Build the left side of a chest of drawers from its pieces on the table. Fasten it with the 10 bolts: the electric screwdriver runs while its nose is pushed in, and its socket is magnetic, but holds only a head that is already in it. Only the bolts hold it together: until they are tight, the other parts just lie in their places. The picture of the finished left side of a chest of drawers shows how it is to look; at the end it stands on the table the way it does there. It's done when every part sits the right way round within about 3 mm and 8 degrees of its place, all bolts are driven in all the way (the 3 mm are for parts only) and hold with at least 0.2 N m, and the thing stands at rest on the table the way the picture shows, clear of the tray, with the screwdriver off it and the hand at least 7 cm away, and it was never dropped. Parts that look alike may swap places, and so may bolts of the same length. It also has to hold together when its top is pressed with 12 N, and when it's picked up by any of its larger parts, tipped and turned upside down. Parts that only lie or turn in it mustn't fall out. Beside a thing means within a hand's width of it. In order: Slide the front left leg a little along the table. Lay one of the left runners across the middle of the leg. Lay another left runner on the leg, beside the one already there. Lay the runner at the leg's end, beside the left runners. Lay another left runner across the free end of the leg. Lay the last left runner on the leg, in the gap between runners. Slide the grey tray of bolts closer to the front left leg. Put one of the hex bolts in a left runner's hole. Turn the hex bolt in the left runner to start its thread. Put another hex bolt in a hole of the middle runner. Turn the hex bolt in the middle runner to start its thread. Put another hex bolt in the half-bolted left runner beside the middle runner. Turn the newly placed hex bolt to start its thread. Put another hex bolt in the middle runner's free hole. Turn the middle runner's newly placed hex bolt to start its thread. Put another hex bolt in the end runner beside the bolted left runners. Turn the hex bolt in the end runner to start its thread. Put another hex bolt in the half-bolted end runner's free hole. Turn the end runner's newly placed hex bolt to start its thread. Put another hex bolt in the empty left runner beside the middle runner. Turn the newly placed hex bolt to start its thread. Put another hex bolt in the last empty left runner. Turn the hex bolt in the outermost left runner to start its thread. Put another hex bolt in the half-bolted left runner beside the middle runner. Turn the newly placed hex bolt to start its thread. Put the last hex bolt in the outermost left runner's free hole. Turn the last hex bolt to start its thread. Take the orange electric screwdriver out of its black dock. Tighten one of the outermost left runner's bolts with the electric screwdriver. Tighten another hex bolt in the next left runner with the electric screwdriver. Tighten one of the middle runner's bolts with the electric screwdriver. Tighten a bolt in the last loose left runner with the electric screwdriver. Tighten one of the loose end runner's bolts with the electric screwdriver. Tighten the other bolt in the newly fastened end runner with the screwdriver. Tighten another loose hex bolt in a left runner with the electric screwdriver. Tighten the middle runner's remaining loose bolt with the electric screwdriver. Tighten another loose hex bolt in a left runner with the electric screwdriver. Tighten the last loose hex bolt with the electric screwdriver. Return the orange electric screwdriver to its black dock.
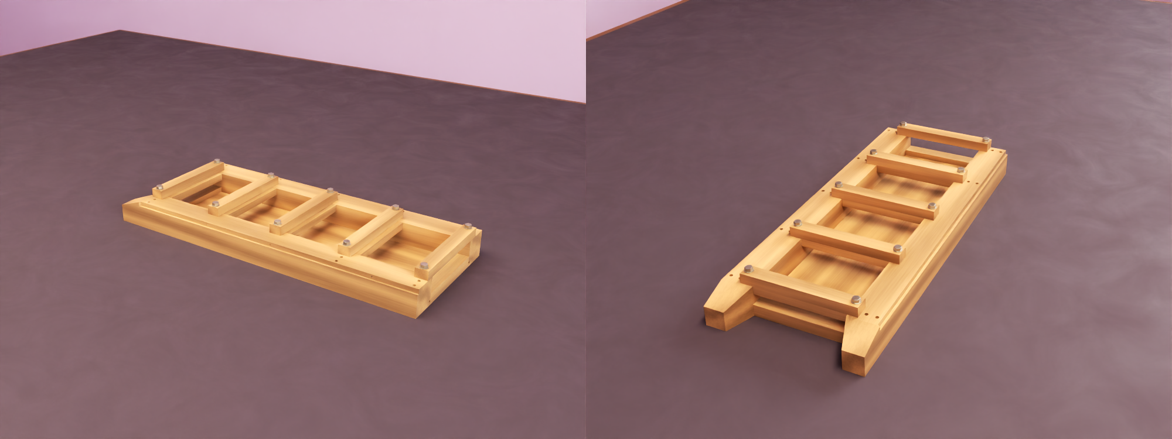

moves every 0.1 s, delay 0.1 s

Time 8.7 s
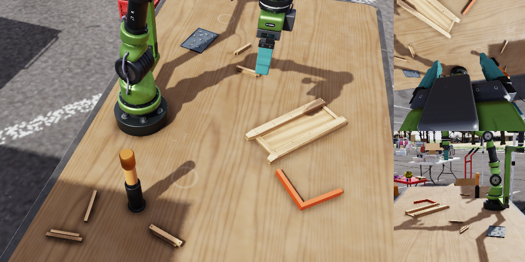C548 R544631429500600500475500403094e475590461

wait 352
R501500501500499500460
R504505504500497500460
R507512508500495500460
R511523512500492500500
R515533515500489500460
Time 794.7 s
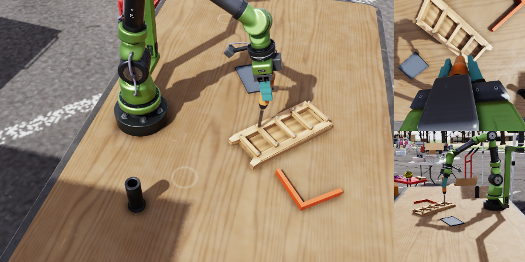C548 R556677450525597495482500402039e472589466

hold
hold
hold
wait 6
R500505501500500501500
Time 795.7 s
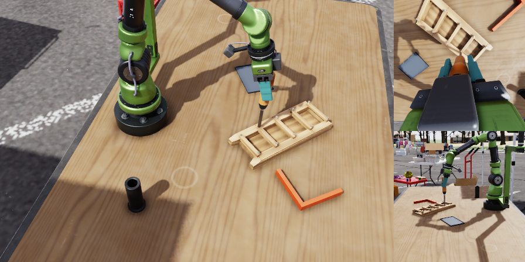C548 R556677450525597495482500402039e472589466

R502504502499500502500
R505503504497500505500
R509502506496500508500
R513504508494500511500
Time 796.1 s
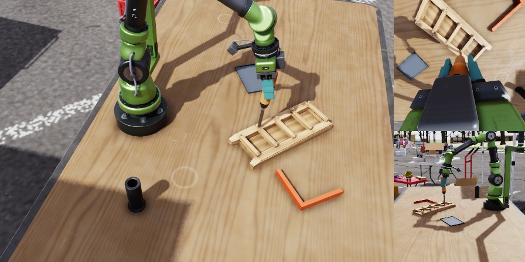C548 R558677451518598492482495402039e477590467

R517506510491500513500
R519508511490500514500
R519510511491500514500
R517510511492499512500
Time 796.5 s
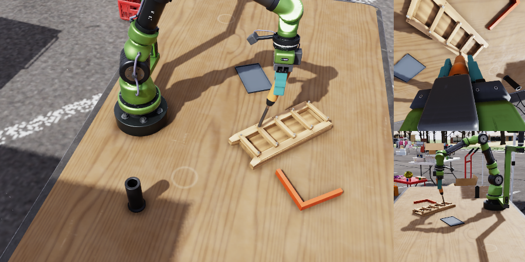C548 R566679456495597478484478404039e496596471

R514508510493499510500
R510504507495499507500
R506498505
R503490503503499496500
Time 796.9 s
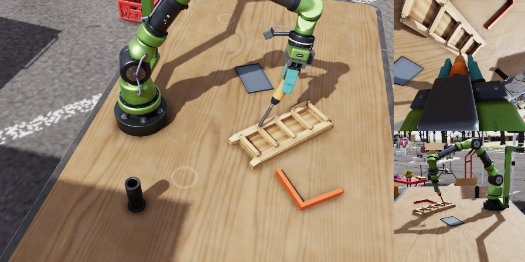C548 R570680459484594471489469406039e505602474

R502483502506497491500
R500481501511496485500
R499484500514495482500
R499489499514495481500
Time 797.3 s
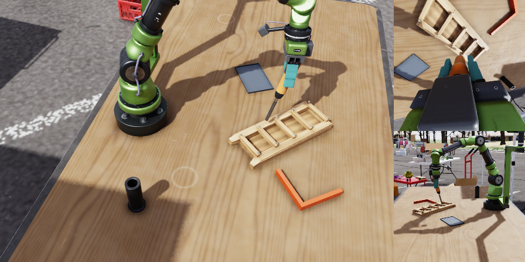C548 R571673459506599485489486402039e492595470

R499494499511495483500
R500497499508496489500
R500499499504498494500
hold
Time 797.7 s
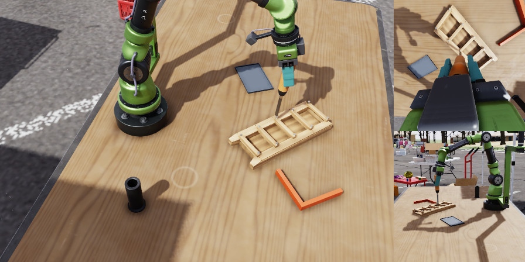C548 R571672459525597498493500400039e483591467

hold
hold
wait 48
R500500500
R500502500501500500500
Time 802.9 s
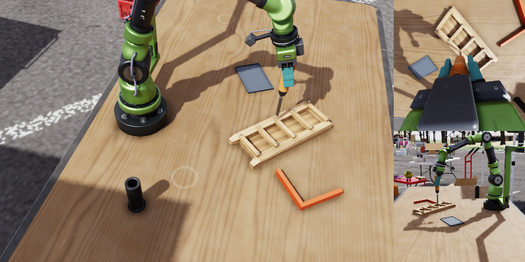C548 R570672459525597498493499400039e483591467

R500504501
R500504501
R500503501
R500504500
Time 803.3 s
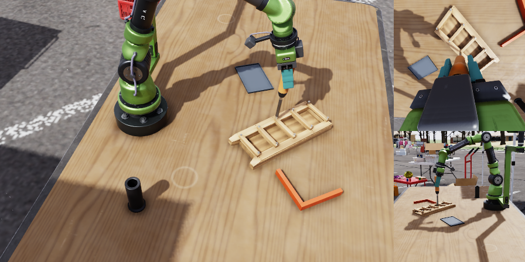C548 R571674459525597499493500400039e483591467

R500504500
R500505500
R499506500
R499506500
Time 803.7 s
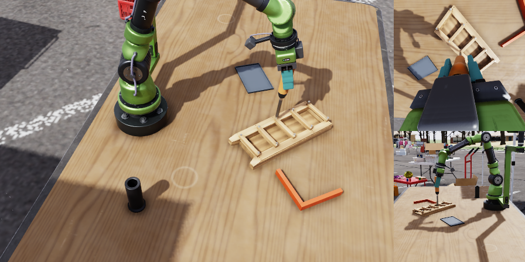C548 R571675459525597499493500400039e484591467

hold
R499506501
hold
R499506502
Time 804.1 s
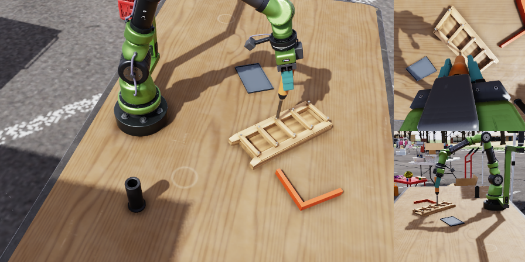C548 R571675459525597497493499400039e484591467

R499507502
hold
hold
hold
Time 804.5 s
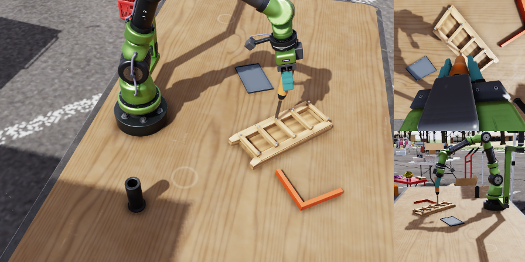C548 R570675459525597498493500400039e484591467

hold
hold
R499506500
R499506500
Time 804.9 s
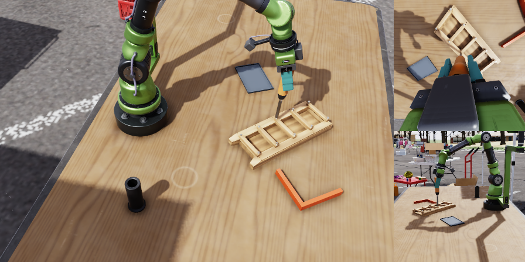C548 R571676459526597499493500400039e484591467

hold
R499506500
R499507500
hold
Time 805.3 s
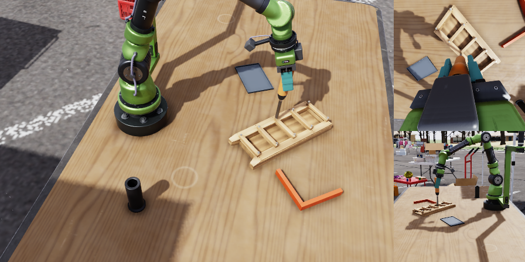C548 R571676459526597499493500400039e484592467

R499507500
hold
hold
R499507500
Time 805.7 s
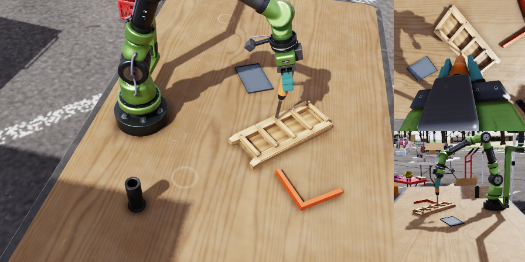C548 R571676459526597499493500400039e484592467

hold
hold
hold
R499507500
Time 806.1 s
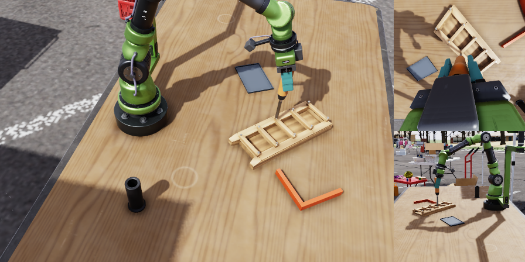C548 R571676459525597499493500400039e484592467

hold
hold
R499507500
hold
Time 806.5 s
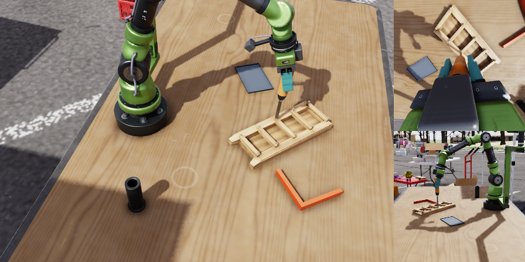C548 R571676459525597499493500400039e484592467

hold
R499507500
hold
hold
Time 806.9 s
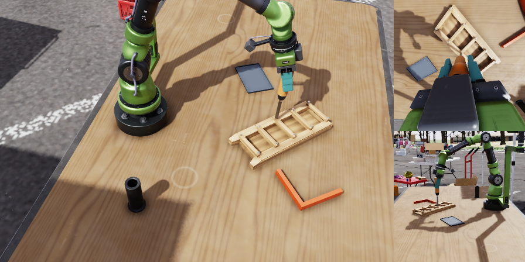C548 R571677459525597499493500400039e484592467

hold
R499507500
hold
hold
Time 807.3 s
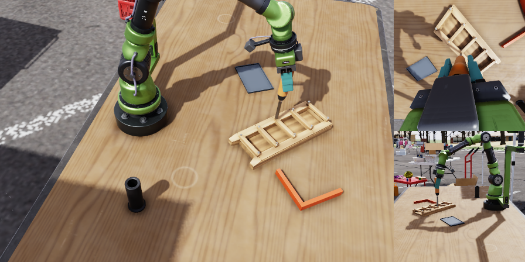C548 R571677459525597499494500400039e484592467

R499507500
hold
hold
R499507500
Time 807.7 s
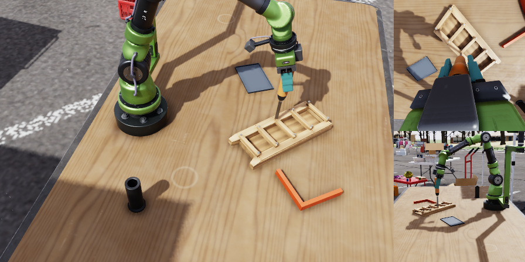C548 R571677459525597499494500400039e484592467

hold
hold
R499507500
hold
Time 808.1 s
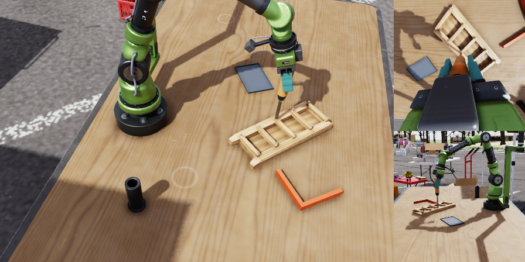C548 R571677459525597499494500400039e484592467

hold
R499507500
hold
hold
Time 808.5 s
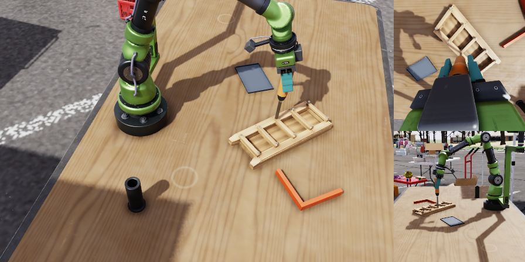C548 R571677459525597499494500400039e484592467

R499507500
hold
R499507500
hold
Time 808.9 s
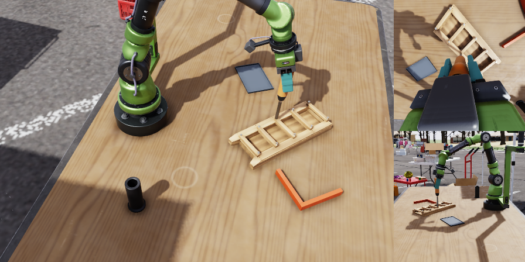C548 R571677459525597499494500400039e485592467

hold
hold
hold
R499507500e502501495
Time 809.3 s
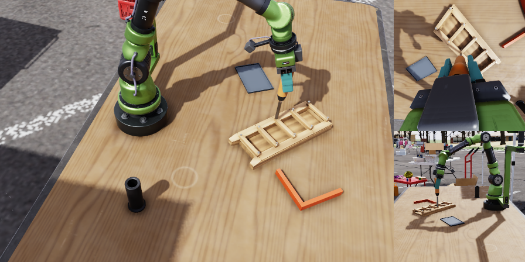C548 R571677459525597499494500400039e484592467

hold
hold
hold
hold
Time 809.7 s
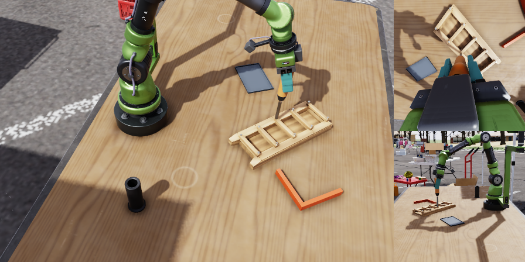C548 R571677459525597499493500400039e484592466

hold
R500506500499500501500
R502505502498500503500
R505503504497500506500
R510503506495500509500
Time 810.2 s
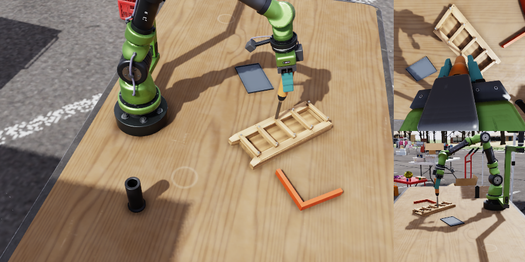C548 R572677460523597497494498400039e487593466

R514506509492500513500
R517508511491500514500
R518509511491500515500
R518510510491500514500
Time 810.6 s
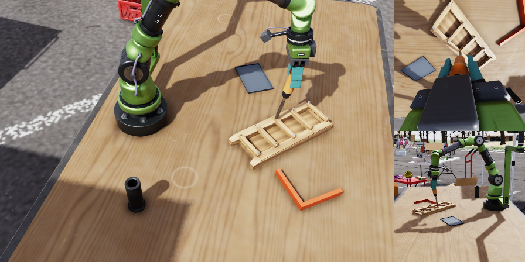C548 R578678464502599485495485401039e505601470

R516511510492500512500
R513508508494500509500
R510503506496499505500
R506496504500499500500
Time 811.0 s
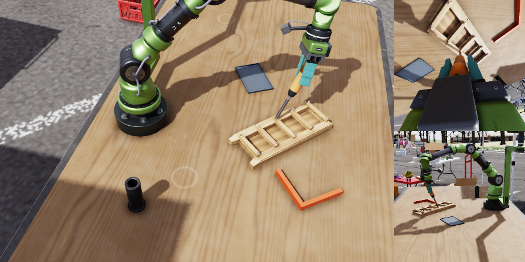C548 R584680467484595474499473404039e518613476

R503487503504499494500
R501482501508498489500
R500482500511496483500
R499486500513496480500
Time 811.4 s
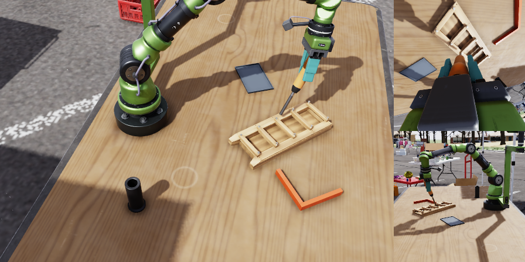C548 R586675468496598481499481402039e509604471

R499491500514496481500
R499495499511497485500
R499498499506498490500
R500499500503499495500
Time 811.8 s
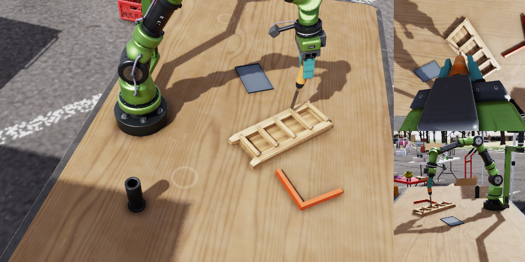C548 R585672468522597499501498400039e496596466

hold
hold
hold
hold
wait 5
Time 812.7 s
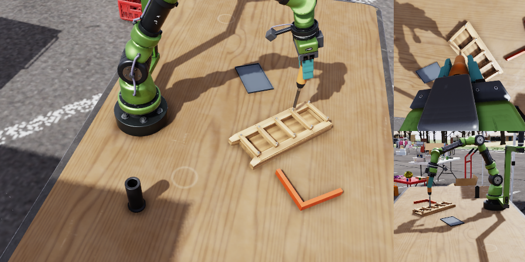C548 R585672468525597500502500400039e496596466

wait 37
R499501500
R498504500
R499504499
R500503499
R500504500
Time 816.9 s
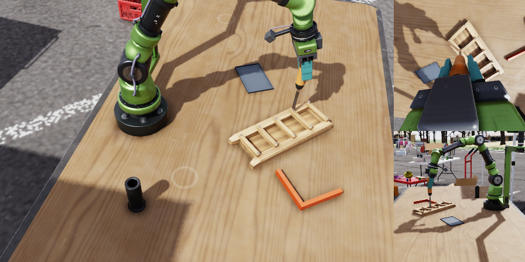C548 R585674468525597500502500400039e496596466

R499504500
R499505500
R500506500
hold
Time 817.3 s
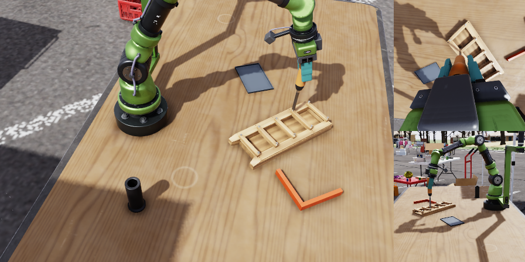C548 R585675468525597500502500400039e496596466

R500505501
R499506501
R500506501
R500506500
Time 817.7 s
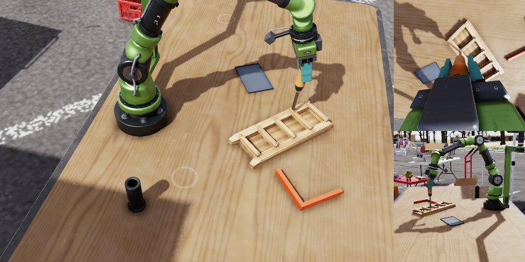C548 R585675468525597500502499400039e496596466

hold
R500506500
hold
R500506500
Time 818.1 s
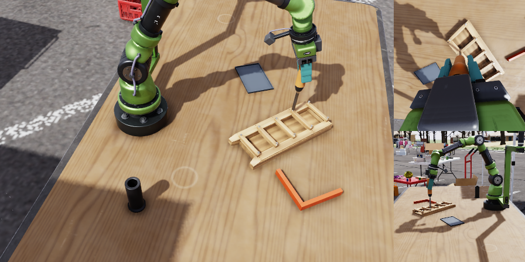C548 R585676468525597500502500400039e496596466

hold
R500506500
hold
R500507500
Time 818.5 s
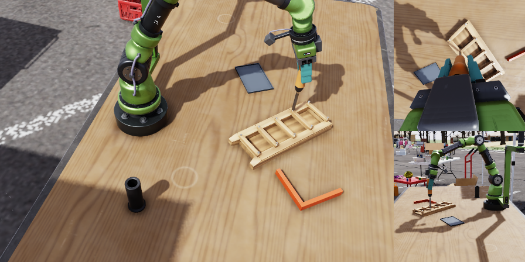C548 R585676468525597500502500400039e496596466

hold
hold
hold
hold
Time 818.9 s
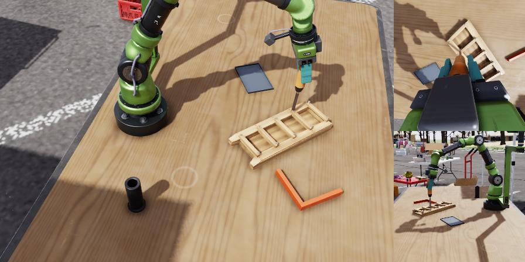C548 R585676468525597500502500400039e496597466

hold
hold
hold
hold
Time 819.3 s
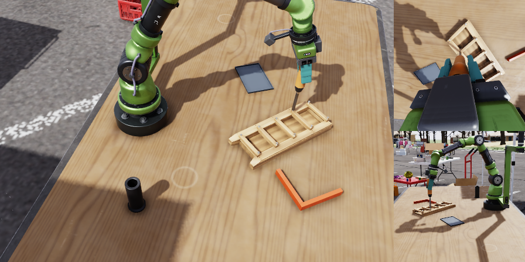C548 R585676468525597500502500400039e497597466

hold
R500507500
hold
hold
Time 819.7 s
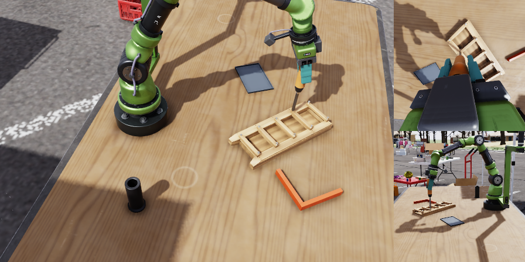C548 R585676468525597500502500400039e497597466

hold
R499506500
hold
R500506500
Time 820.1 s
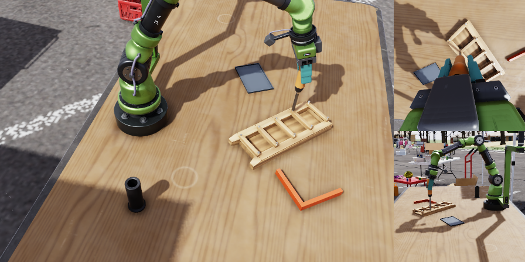C548 R585677468525597500502500400039e496596466

hold
R500507500
hold
hold
